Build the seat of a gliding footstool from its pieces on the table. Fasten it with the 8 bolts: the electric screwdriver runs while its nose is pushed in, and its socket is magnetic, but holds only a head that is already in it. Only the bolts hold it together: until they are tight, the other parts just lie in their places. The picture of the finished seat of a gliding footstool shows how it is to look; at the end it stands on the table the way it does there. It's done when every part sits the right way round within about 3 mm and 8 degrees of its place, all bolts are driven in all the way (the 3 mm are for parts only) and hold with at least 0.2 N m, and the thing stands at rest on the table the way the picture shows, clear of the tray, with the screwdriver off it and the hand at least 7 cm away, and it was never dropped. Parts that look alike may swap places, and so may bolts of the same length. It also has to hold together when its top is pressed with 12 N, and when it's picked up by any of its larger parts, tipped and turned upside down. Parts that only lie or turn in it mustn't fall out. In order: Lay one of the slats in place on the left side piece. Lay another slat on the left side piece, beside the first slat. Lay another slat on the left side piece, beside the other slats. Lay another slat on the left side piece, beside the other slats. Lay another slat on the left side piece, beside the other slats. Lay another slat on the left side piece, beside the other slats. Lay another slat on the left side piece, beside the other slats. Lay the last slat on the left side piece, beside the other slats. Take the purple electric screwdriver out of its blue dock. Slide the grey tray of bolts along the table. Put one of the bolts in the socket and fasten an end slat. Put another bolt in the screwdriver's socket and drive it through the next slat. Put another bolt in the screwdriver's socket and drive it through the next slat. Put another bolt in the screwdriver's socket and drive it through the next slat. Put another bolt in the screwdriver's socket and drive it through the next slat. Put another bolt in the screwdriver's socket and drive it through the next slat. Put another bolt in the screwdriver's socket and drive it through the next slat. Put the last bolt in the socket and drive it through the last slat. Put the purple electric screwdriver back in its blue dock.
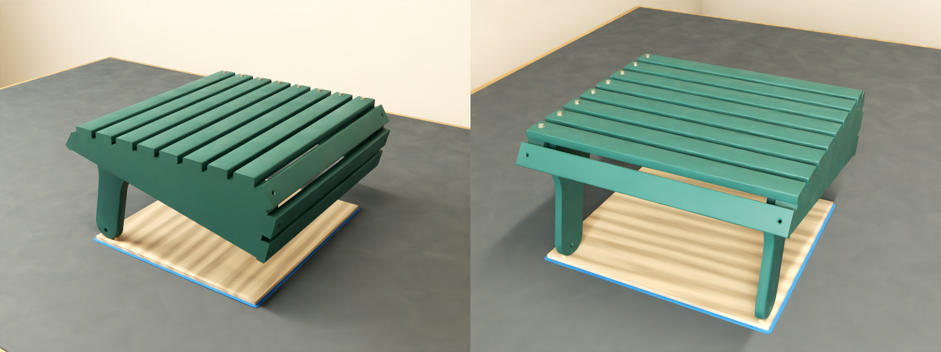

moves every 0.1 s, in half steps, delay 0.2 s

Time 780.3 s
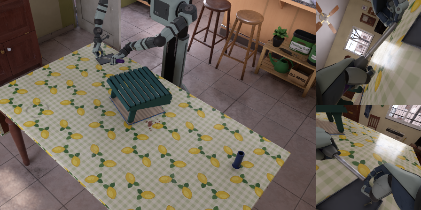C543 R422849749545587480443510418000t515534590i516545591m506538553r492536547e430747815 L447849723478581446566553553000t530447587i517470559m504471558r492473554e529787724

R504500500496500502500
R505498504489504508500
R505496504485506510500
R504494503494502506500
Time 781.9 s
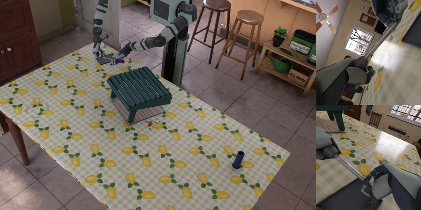C543 R422849749546587483445513418000t515534590i516545591m506538553r492536547e431747814 L447849723478581446566553553000t530447587i517470559m505471558r492473554e529787724

R503500496511496492500
R501502493517494489500
R503502496504498498500
R505500502500500500500
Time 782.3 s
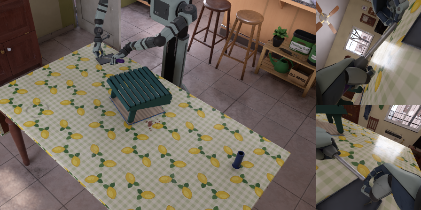C543 R422849750545587480444510418000t515534590i516545591m506538553r492536547e430747815 L447849723478581446566553553000t530447587i517470559m504471558r492473554e529787724

R505496504511496492500
R503496501525492482500
R504498498530490479500
R504500498525492484500
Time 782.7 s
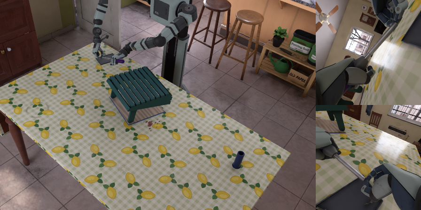C543 R422849750549586486446517418000t515534590i516544591m506538553r492536547e431747813 L447849723478581446566553553000t530447587i517470559m504471558r492473554e529787724

R504498498513496491500
R505498502498500501500
R505498504483506514500 Lm501491492
R505498504473510521500
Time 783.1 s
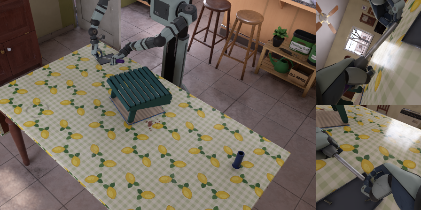C543 R422849750558581502453536419000t515534591i516544591m506538553r492536547e433748808 L447849723478581446566553553000t530447587i517470559m504471558r492473554e529787724

R504496503469510523500
R504496503468510522500
R504498503470510521500
R505498502471510522500
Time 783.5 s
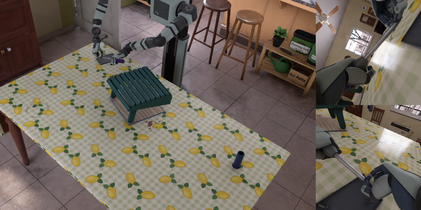C543 R422849750548587486446516418000t516534590i516544591m506538553r492536547e431747813 L447849723478581446567553552000t530447587i517470559m505471558r492473554e529787724

R505498502471510522500t503514491
R505498502475510518500 Lm499491491
hold
R504498498503498496500
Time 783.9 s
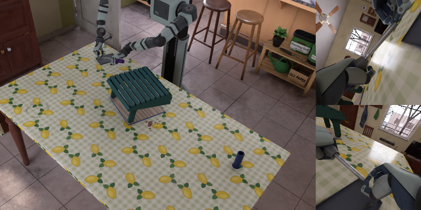C543 R422849749532588464439490421000t516534591i516544591m506538553r492536547e429750819 L447849723478581446566553553000t530447587i517470559m505471558r492473554e529787724

R503498496517492486500t500513491i502488492
R501498497526490481500
R502498499530490479500t501514491
R500498500525492484500t501515490i503487491
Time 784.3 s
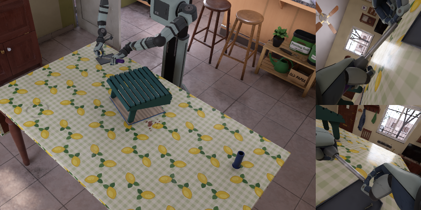C543 R422849749533587464439490421000t517536589i517542590m506538553r492536547e429751819 L447849723478581446566553553000t530447587i517470559m504471558r492473554e529787724

hold
R503498501504500498500i503486490
Rt501515489
hold
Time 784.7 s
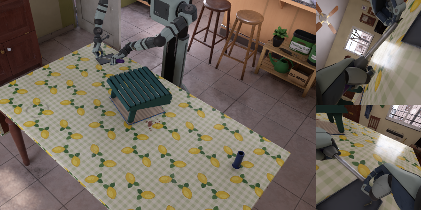C543 R422849749544587480444510418000t516537590i516542591m506538553r492536547e430747815 L447849723478581446567553553000t530447587i517470559m504471558r492473554e529787724

hold
hold
Lm501491492
hold
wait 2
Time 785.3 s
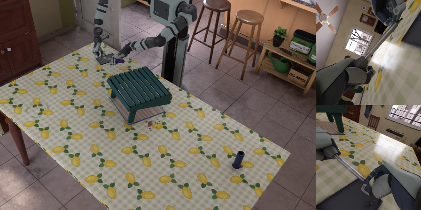C543 R422849749545587480444510418000t516537590i516542591m506538553r492536547e430747815 L447849723478581446567553552000t530447587i517470559m505471558r492473554e529787724

hold
hold
hold
Lm499491492
hold
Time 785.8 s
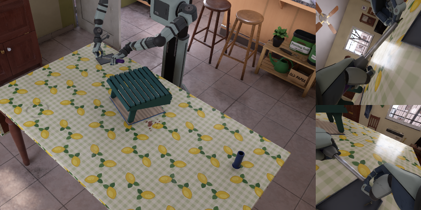C543 R422849749545587480444510418000t516537590i516542591m506538553r492536547e430747815 L447849723478581446567553552000t530447587i517470559m505471558r492473554e529787724

hold
hold
hold
hold
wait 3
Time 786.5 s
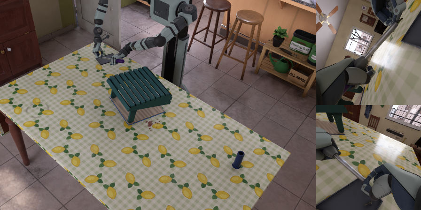C543 R422849749545587480444510418000t516537590i516542591m506538553r492536547e430747815 L447849723478581446567553552000t530447587i517470559m504471558r492473554e529787724

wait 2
Rt501514490i503487491r500500501 Lm501491491
Rt499506495i501495496m500500503r500499503
Rt498496499i499504500m500498505r500498506
Rt498491501i499509501m499499508r500499506
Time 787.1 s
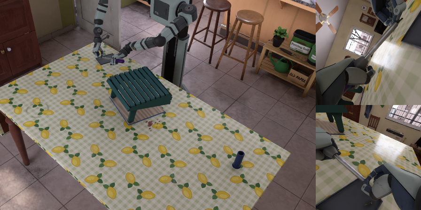C543 R422849749545587480444510418000t516537590i516542591m506538553r492536547e430747815 L447849723478581446567553552000t530447587i517470559m505471558r492473554e529787724

Rt498492501r500499505
Rt499494501r500499504
Rm500500502r500499502
Lm499491492
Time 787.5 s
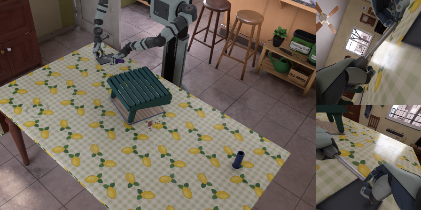C543 R422849749545587480444510418001t515530591i515550592m505536561r492534554e430747815 L447849723478581446566553553000t530447587i517470559m505471558r492473554e529787724

hold
Lr500492489
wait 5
L504496500
L507494496
L512492493r499492489
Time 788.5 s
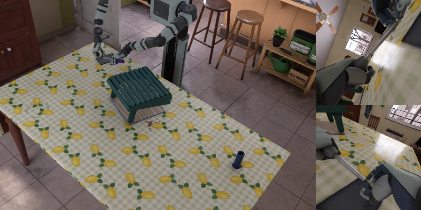C543 R422849749545587480444510418003t514528590i515551592m505536562r492534555e431747815 L447849723478581446566553553000t530447587i517470559m504471558r493473554e529787724

R503498501 L514492492
L516492491
L518492488
L520490487m500491492
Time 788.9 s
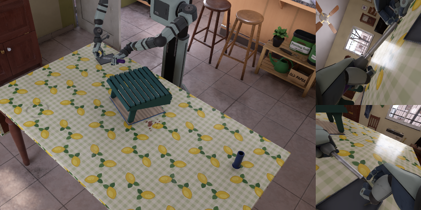C543 R422849749545587480444510418003t514528590i515551592m505536562r492534555e430747815 L449848721478581446566553553000t530447587i517470559m504471558r492473554e530786722

L518490488
L516494491
Li501492488
hold
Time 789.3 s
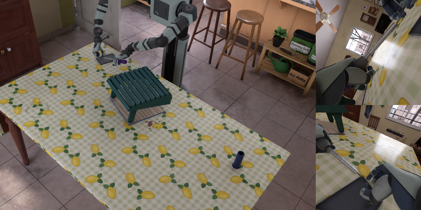C543 R422849749545587480444510418003t514528590i515551592m505536562r492534555e430747815 L452847719478581446566553553000t530447587i517470559m504471558r492473554e533784719

hold
L503496501
hold
Lm501491491
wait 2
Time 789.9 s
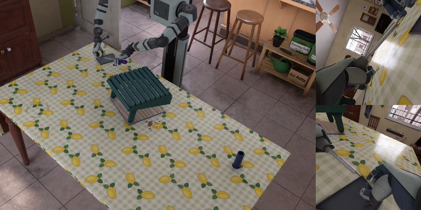C543 R422849749545587480444510418003t514528590i515551592m505536562r492534555e430747815 L453847718478581446566553553000t530447587i517470559m504471558r492473554e533784718

hold
Lm500491492
hold
hold
Lm499491492
Li501492489
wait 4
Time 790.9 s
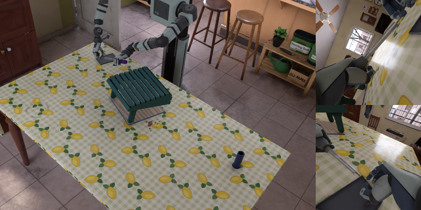C543 R422849749545587480444510418003t514528590i515551592m505536562r492534555e430747815 L453847718478581446566553553000t530447587i516470559m504471558r492473554e533784718

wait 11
Lm501491492
hold
hold
hold
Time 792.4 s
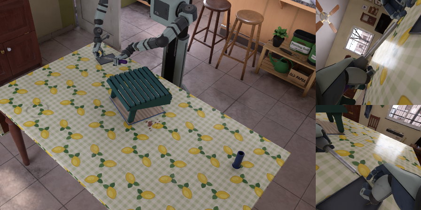C543 R422849749545587480444510418003t514528590i515551592m505536562r492534555e430747815 L453847718478581446566553553000t530447587i516470559m504471558r492473554e533784718

hold
hold
Lm499491492
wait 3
L514494492
L527490483
L540478469496502497500
L548466463492506493500
L549452456483512486500
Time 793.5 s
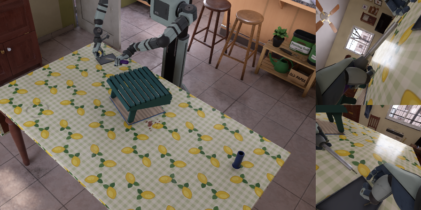C543 R422849749545587480444510418003t514528590i515551592m505536562r492534555e430747815 L456846716478581446567553552000t530447587i516470559m504471558r492473554e535783716

L543440454479516482500
L539426454475518479500
L539418454473518478500
L538412452473518480500
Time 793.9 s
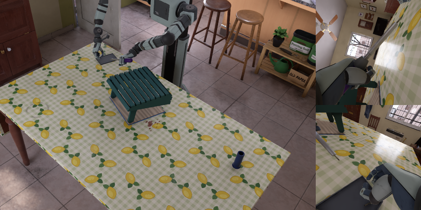C543 R422849749545587480444510418003t514528590i515551592m505536562r492534555e430747815 L465835706481576438576552539000t530447587i516470559m504471558r492473554e542772707

L535410452474516482500
L535412452474516482500
L534412450474516482500
L533410448474514482500e543400504
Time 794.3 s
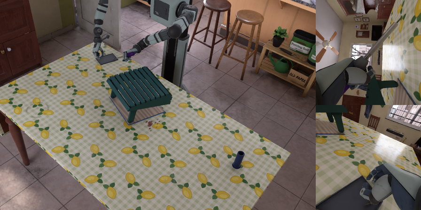C543 R422849749545587480444510418003t514528590i515551592m505536562r492534555e430747815 L472819697482566427586547521000t530447587i517470559m504471558r492473554e550754701

L535410447474514482500e537392519
L535412447473516483500m501491491e530386534
L532410446473516483500
L531416447470516482500
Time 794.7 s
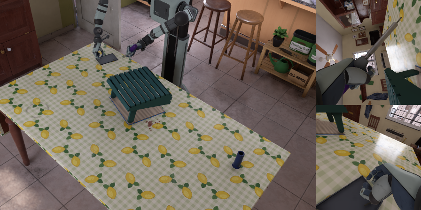C543 R422849749545587480444510418003t514528590i515551592m505536562r492534555e430747815 L479799684480552417593536500000t530447587i517470559m504471558r492473554e559731702

L531422447470516482500
L532430449470516482500
L532438453470514482500e527468522
L529454462471514484500m499491492
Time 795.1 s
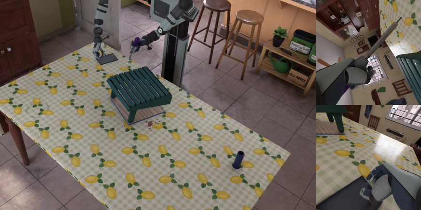C543 R422849749545587480444510418003t514528590i515551592m505536562r492534555e430747815 L485782673476535410596521482000t530447587i517470559m505471558r492473554e563711712

L525468466471514484500
L520482473474514485500
L515490481476512486500
L512506489481510490500
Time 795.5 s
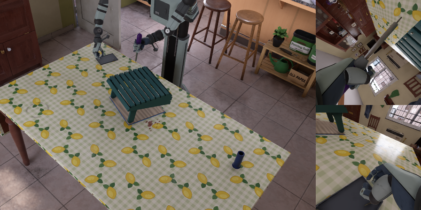C543 R422849749544587480444510418003t514528590i515551592m505536562r492534555e430747815 L490772665469519407595504470000t530447587i517470559m504471558r492473554e568706715

L510518493486506491500
L507528496493502495500
L504524498
L503516501
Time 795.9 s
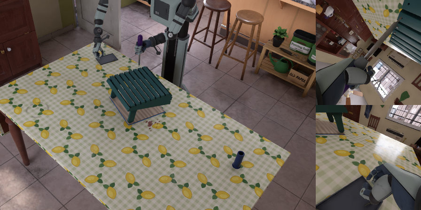C543 R422849749544587480444510418003t514528590i515551592m505536562r492534555e430747815 L492774662465509407593493464000t530447587i516470559m504471558r492473554e568708713

hold
hold
hold
hold
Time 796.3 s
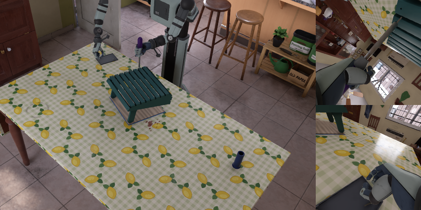C543 R422849749544587480444510418003t514528590i515551592m505536562r492534555e430747815 L492777662465509407593493464000t530447587i516470559m504471558r492473554e566711711

Lm500491492
hold
hold
hold
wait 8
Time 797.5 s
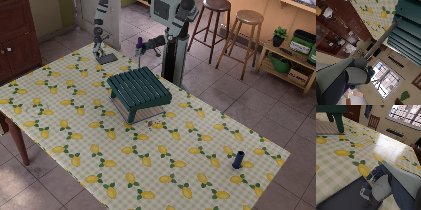C543 R422849749544587480444510418003t514528590i515551592m505536562r492534555e430747815 L492777662465509407593493464000t530447587i516470559m505471558r492473554e566711711

hold
hold
hold
hold
hold
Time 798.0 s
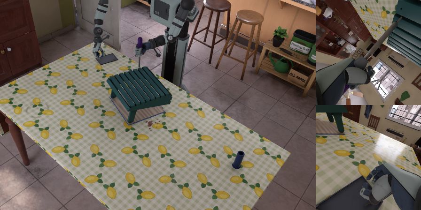C543 R422849749544587480444510418003t514528590i515551592m505536562r492534555e430747815 L492777662465509407593493464000t530447587i517470559m505471558r492473554e566711711

hold
hold
hold
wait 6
Li502492490
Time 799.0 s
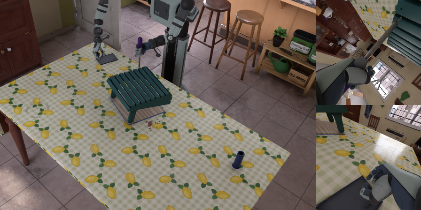C543 R422849749544587480444510418003t514528590i515551592m505536562r492534555e430747815 L492777662465509407593493464000t530447587i517470559m505471558r492473554e566711711

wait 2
L501498502
L498498501
L494498501i501492489
L494498501
L494498501
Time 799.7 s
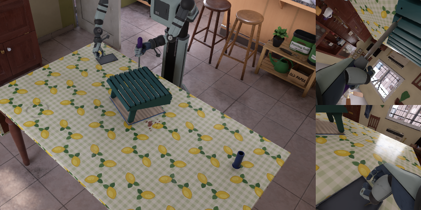C543 R422849749544587480444510418003t514528590i515551592m505536562r492534555e430747815 L492777662465509407593493464000t530447587i517470559m505471558r492473554e566711711

L492498502
L492498502
L493496499
L493496499i501492489
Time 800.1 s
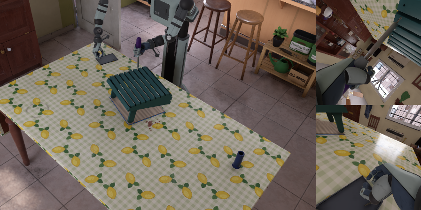C543 R422849749544587480444510418003t514528590i515551592m505536562r492534555e430747815 L490777661465509407593493464000t530447587i517470559m505471558r492473554e565711711

L494498501
L495500503
L496498502
L498500501
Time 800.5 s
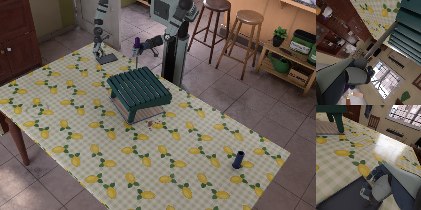C543 R422849749544587480444510418003t514528590i515551592m505536562r492534555e430747815 L488777661465509407593493464000t530447587i517470559m505471558r492473554e563711712

hold
L501500502
hold
L501500502
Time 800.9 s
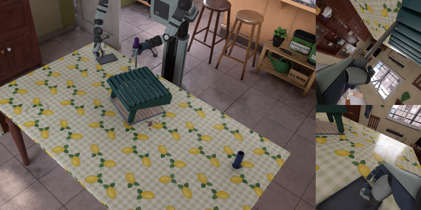C543 R422849749544587480444510418003t514528590i515551592m505536562r492534555e430747815 L487778661465509407593493464000t530447587i517470559m505471558r492473554e562712712

hold
hold
L501500502
hold
L501500502
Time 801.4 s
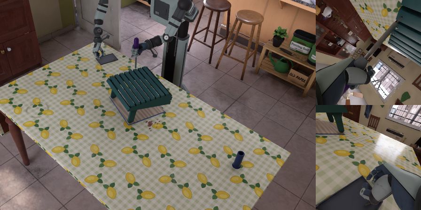C543 R422849749544587480444510418003t514528590i515551592m505536562r492534555e430747815 L486778661465509407593493464000t530447587i517470559m505471558r492473554e562712711

L501500502
L499500503
L499500503
L501500502
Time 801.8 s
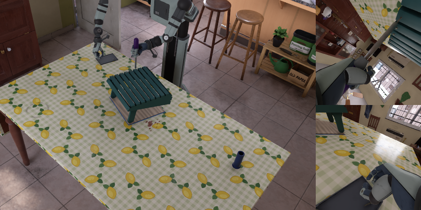C543 R422849749544587480444510418003t514528590i515551592m505536562r492534555e430747815 L486779661465509407593493464000t530447587i517470559m505471558r492473554e562713711

L504500503
L505500502
L506502503
Li500492489
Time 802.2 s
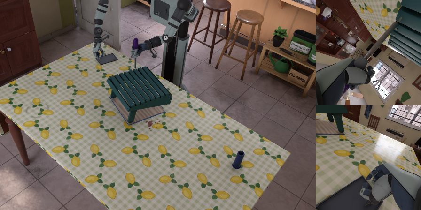C543 R422849749544587480444510418003t514528590i515551592m505536562r492534555e430747815 L486779661465509407593492464000t530447587i517470559m505471558r492473554e561713711

L504502503
L504502503
L504504503
L502504504i501492489
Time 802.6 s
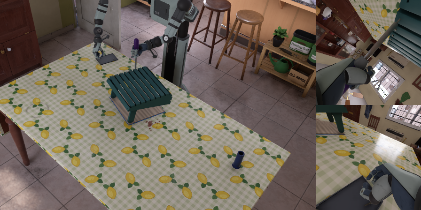C543 R422849749544587480444510418003t514528590i515551592m505536562r492534555e430747815 L486780661465509407593493464000t529447587i516470559m505471558r492473554e561713711

L501504502
hold
hold
hold
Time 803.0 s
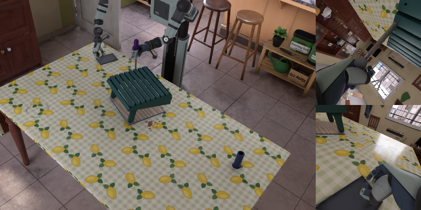C543 R422849749544587480444510418003t514528590i515551592m505536562r492534555e430747815 L486781661465509407593493464000t529447587i516470559m505471558r492473554e561714710

hold
Li502492489
hold
hold
hold
